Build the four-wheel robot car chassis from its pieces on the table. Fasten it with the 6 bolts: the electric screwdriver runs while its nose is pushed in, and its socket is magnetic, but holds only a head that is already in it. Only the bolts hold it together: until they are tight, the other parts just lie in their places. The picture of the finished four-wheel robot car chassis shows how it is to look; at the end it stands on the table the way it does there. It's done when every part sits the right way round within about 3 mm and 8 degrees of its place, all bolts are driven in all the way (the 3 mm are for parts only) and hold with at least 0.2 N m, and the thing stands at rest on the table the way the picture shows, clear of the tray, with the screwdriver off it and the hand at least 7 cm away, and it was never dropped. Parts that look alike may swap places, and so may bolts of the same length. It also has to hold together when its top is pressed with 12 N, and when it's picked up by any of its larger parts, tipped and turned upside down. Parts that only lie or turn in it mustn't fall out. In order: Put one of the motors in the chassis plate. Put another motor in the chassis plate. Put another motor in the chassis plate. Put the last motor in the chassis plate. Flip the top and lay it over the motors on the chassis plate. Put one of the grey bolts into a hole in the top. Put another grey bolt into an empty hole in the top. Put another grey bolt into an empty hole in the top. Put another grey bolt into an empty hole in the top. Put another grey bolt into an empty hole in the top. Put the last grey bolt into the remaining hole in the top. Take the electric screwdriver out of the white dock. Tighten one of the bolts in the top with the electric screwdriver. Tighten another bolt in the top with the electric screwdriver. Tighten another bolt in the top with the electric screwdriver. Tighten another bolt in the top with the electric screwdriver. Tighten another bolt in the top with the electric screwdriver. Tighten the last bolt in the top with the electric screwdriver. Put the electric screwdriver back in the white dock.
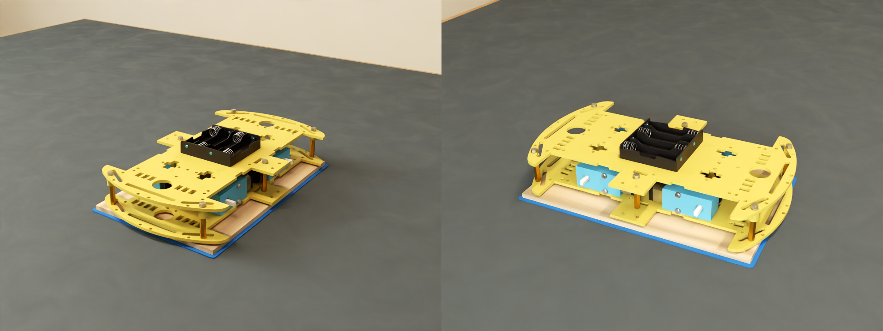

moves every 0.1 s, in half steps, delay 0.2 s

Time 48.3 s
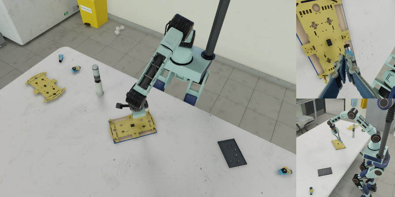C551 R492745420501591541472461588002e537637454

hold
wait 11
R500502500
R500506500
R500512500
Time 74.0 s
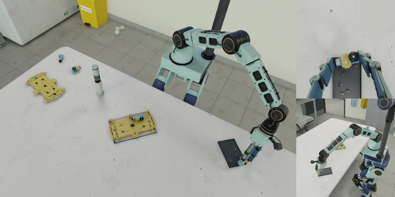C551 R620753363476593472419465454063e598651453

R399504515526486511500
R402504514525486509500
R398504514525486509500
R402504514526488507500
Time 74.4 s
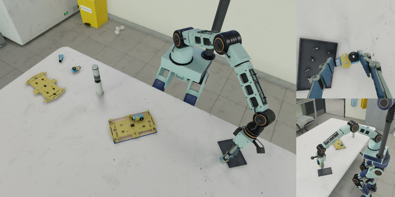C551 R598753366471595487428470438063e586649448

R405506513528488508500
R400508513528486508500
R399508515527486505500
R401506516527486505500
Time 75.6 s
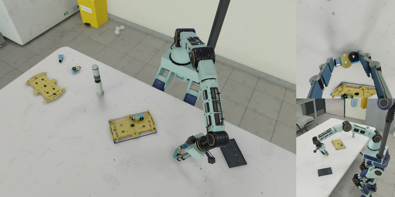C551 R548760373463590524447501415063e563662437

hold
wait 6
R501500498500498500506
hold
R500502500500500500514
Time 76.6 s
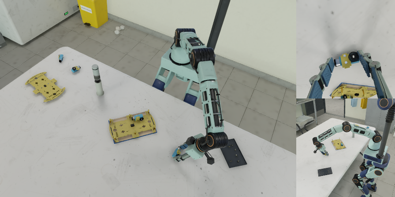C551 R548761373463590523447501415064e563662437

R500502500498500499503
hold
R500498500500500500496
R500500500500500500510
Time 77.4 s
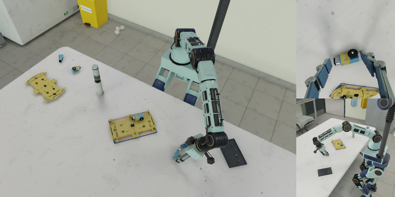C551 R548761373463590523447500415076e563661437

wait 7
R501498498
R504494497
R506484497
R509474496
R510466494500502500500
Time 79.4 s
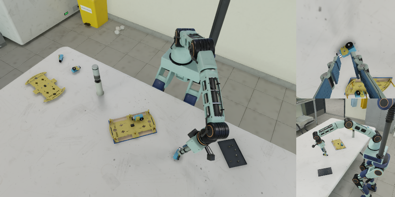C551 R550749372474595517422490438029e561651442

R493498505481548490500
R494500506483548489500
R493500505486548488500
R493498505486548488500
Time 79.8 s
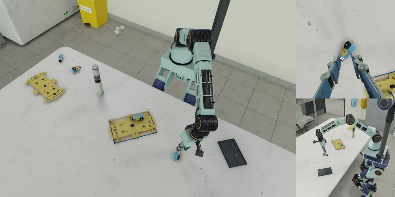C551 R548749373486599510405489472030e556643447

R493498505487550486500
R493498505488550485500
R493498505490550485500
R493500505492548485500
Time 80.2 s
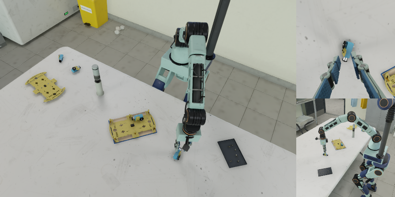C551 R546748374499600503401498510030e552638451

R494502503493546483500
R494504503494540486500
R496506503495532488500
R499506502497522492500
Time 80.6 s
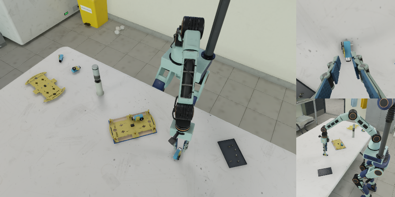C551 R545749375510599496410511543030e548635454

R500508500498510495500
R500508500499504497500
hold
hold
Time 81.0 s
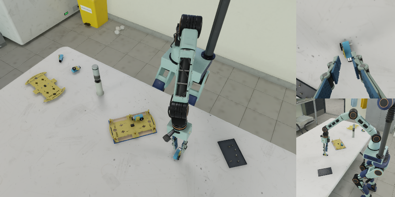C551 R544750375513599493416515553030e547634455

R500500500
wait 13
R500502500500500500483
R501506498
R504512497
R506520494502500501500
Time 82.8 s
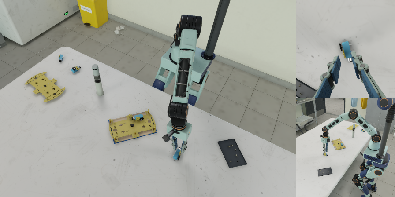C551 R545751375513599493416515553020e547635454

R506522494e510516485
R505522496
R504516497
R501510498
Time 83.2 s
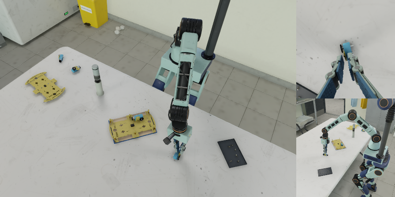C551 R546755374513599494416514553013e548638451

R501506498
hold
hold
R500500500500500500487
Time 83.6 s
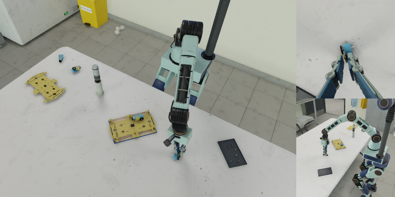C551 R546757374513599494416515553013e548639451

hold
hold
hold
hold
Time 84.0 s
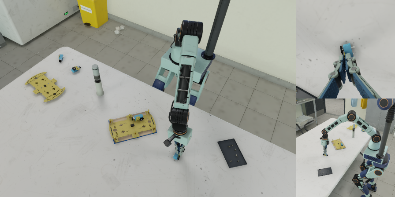C551 R546757374513599494416515553002e548639451

hold
hold
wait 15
R496496503
R493490505502502501500
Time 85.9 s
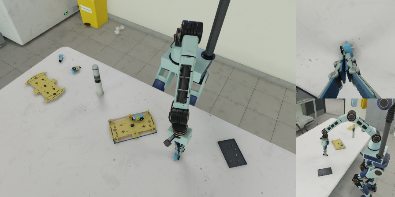C551 R546757374513599494416515553002e548639451

R480482512504506502500
R466478521507510504500
R444476534511514508500
R427478545514520512500
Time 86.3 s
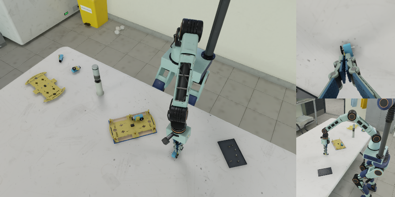C551 R542754376511599496418512556002e548637453

R418480549516524513500
R412480551517524516500
R412484551517524516500
R411484553516524517500
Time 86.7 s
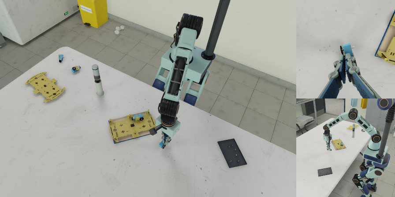C551 R524749387502600505428498570002e547634455

R412484551514524516500
R413484549513524518500
R410488550513524518500
R411490553512524520500
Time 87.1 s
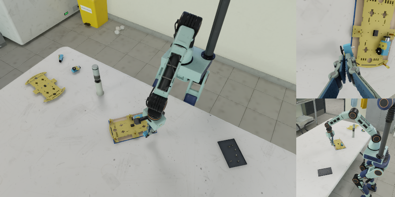C551 R505746398492598517444482581002e545634456

R414496552510524519500
R417502551510522519500
R427512543509518518500
R442520533508514515500
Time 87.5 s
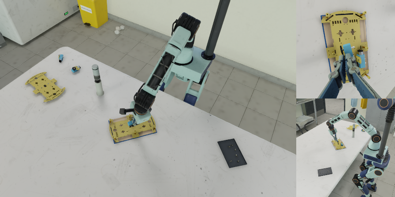C551 R486745410483595527463468587002e543636454

R465526520504510509500
R482528509502504505500
R494524503
R499518502
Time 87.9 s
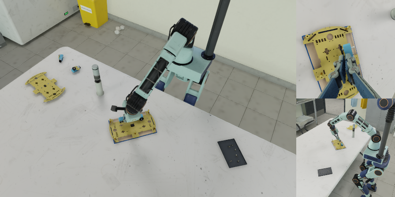C551 R477750415478592532473462589002e541640451

R500510500
hold
hold
hold
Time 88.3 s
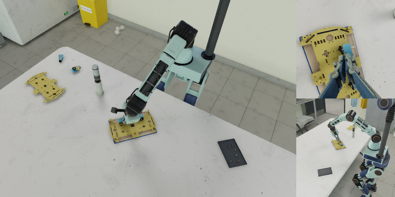C551 R476753415477592532472462588002e541641450

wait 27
R500502500
R500504500500502500500
R501506498
R501506498
R500506500
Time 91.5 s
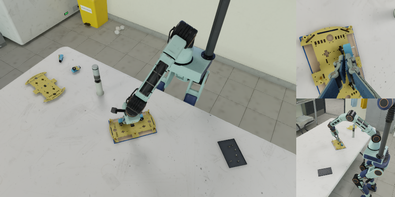C551 R476753415478592532473462589002e541642450

R500506500
R500506500
R500504500
R501504498497500501500
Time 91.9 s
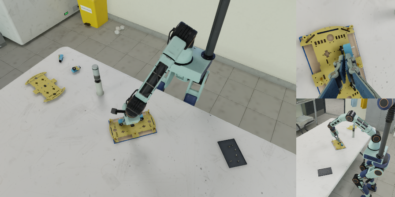C551 R476755415478592532473462589002e541643449

R503502499
R505500498496500498500
R507500499495500497500
R506500501489500494500
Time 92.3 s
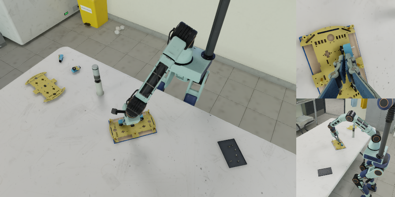C551 R477755415477592531473463589002e541642450

R502498505482500491500
R500498509475502487500
R499500511474502484500
R498500508478500486500
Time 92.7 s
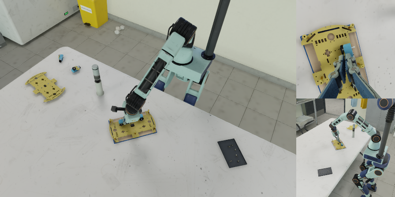C551 R477755416481596521472474592002e538636456

R499502506482500486500
R499502506484500487500
R499502506485500490500
R500502504490502488500
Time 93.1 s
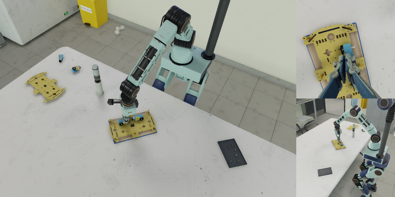C551 R476755418491599505471492595002e531630464

R497502501499502486500
R496502498502500488500
R496502498
R496502498
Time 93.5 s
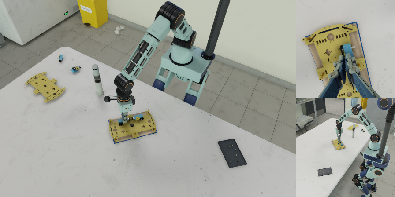C551 R474755418500600500471500596002e525631466

R496500498
R494500499
hold
hold
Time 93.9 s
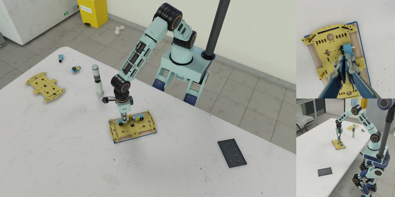C551 R474755418501600501471500596002e525631466

R496500498
hold
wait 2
R496500498499500502506
R498500499
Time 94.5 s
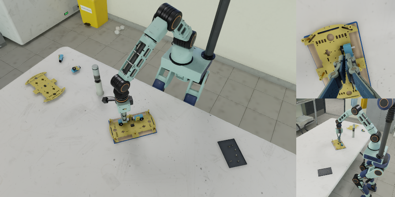C551 R474755418501600501471500596002e525631466

R498500499499500502514
R498500499499500502504
R499500502500500500497
R500500500500500500500
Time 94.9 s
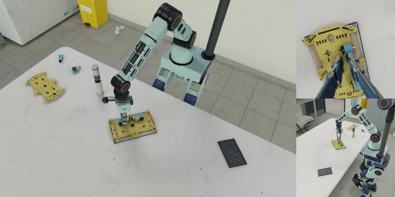C551 R474755418500600500471500596016e525631466

R500500500
hold
hold
hold
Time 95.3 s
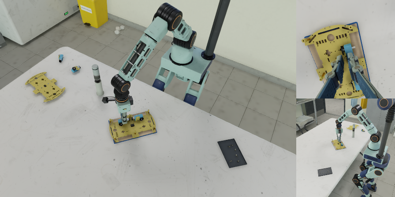C551 R474755418500600500471500596013e525631466

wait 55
R500496500
R500492500
R499482502
R498470504500500500540
R493460510501502503540
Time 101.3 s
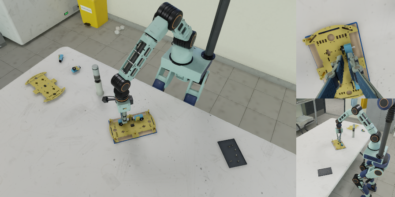C551 R474753418500600500471500596013e525630467

R486450518501506503540
R477444531501508503540
R465438545502512505533
R459438553501514507500
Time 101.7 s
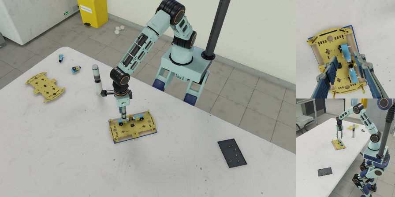C551 R471742422498600500474499597057e528625472

R453436559501516507500
R454436562501516507500
R454436562503516508500
R452436565503516508500
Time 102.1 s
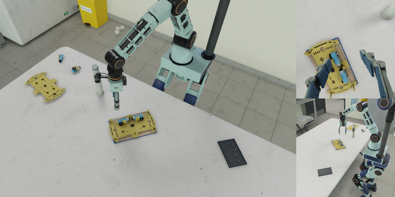C551 R461728435493600501486498599076e531619481

R451436562501516507500
R453434563501516507500
R454436562500516509500
R451444562502516510500
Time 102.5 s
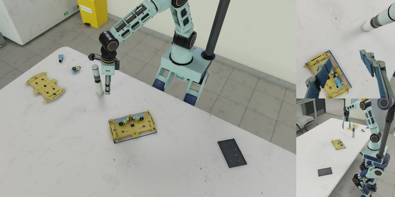C551 R451714449487599502498497600076e532615489

R449452566502516510500
R446464569500518509500
R444474577499520511500
R443490578499520511500
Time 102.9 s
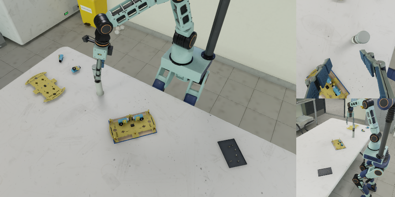C551 R441704462481598504509498600076e533613493

R442504576498518512500
R444520572498518512500
R448536568497518510500
R450550564497516510500
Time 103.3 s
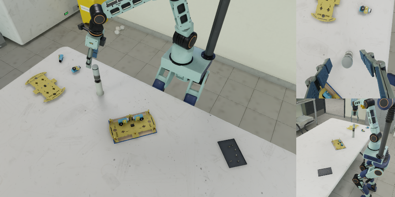C551 R428703480474596506525501597076e529613496

R454558562497514510500
R458562559497516510500
R456564558497516510500
R453566559497514510500
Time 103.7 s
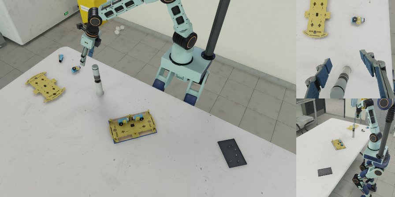C551 R417716495468595507537506593076e521616496

R453566559496514512500
R454568562496514512500
R454566557494514511500
R454566557495514509500
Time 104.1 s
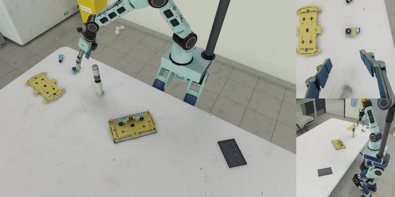C551 R407730508462592509547511588076e510622496

R457564552495512509500
R461558543495510509500
R470546532496506507500
R479534518500504504500
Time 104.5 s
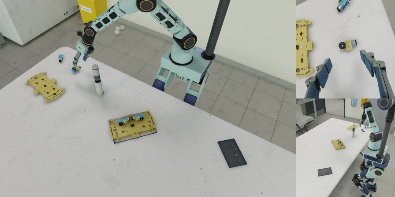C551 R398744520458590509554517582076e498630501

R486522509
R493510501
hold
hold
